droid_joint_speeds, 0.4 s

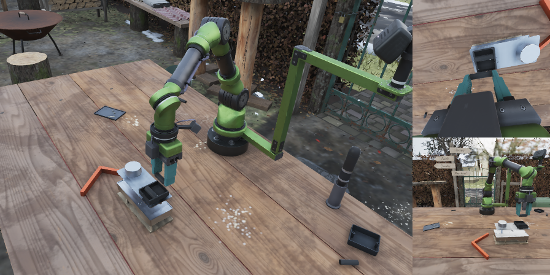R joints -13 26 16 88 -30 77 6, 416 190 171, 3 1 -100, 5 -100 0, 49. Camera 760 763 756, -53 -63 -56, -79 60 7

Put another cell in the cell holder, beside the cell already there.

[0.07, 0.14, -0.02, -0.07, 0.02, -0.01, -0.13, 0.59]
